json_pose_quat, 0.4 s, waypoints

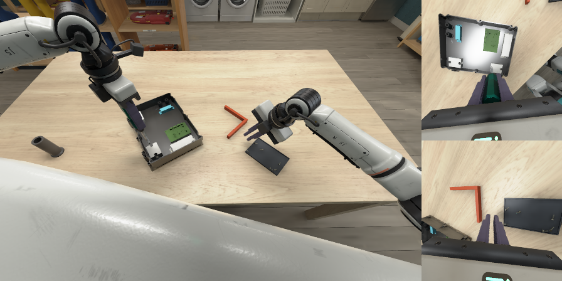R 517 -42 57, 20 34 -92, -58 -71 -39, 11. L 389 318 184, 0 -1 -100, -46 -89 1, 29. Base. Camera 138 17 569, 53 13 -84, 24 -97 0
{"right": {"position": [0.517, -0.042, 0.057], "rotation": [0.196, -0.925, 0.324, -0.041], "gripper": 0.011}, "left": {"position": [0.389, 0.318, 0.184], "rotation": [0.004, 0.972, -0.234, 0.002], "gripper": 0.029}, "base": [0.000, 0.000, 0.000]}

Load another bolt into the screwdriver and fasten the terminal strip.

{"right": {"position": [0.504, -0.071, 0.048], "rotation": [0.091, -0.859, 0.504, -0.002]}, "left": {"position": [0.388, 0.317, 0.185], "gripper": 0.000}}
